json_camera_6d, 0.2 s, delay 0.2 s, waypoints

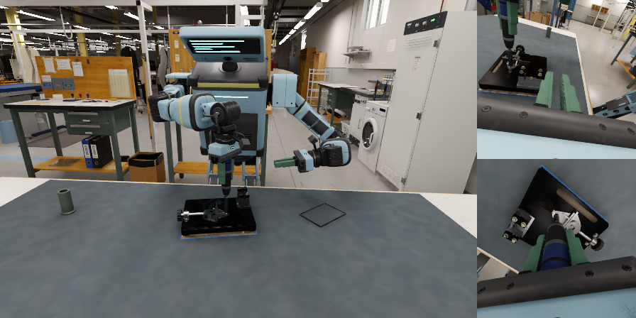R -40 61 838, -1 94 33, -56 27 -78, 31. L 147 18 981, -99 14 3, -1 -33 94, 13. Base. Camera 1271, 1 -94 -33
{"right": {"position": [-0.040, 0.061, 0.838], "rotation": [0.826, 0.196, -0.528, -0.563, 0.270, -0.781], "gripper": 0.031}, "left": {"position": [0.147, 0.018, 0.981], "rotation": [-0.142, -0.932, -0.333, -0.014, -0.335, 0.942], "gripper": 0.013}, "base": [0.000, 0.000, 0.000]}

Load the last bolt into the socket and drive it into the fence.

{"right": {"position": [-0.040, 0.068, 0.841], "rotation": [0.829, 0.195, -0.524, -0.559, 0.270, -0.784], "gripper": 0.000}, "left": {"position": [0.146, 0.018, 0.981], "rotation": [-0.143, -0.932, -0.332, -0.015, -0.333, 0.943], "gripper": 0.013}, "base": [0.000, 0.000, 0.000]}
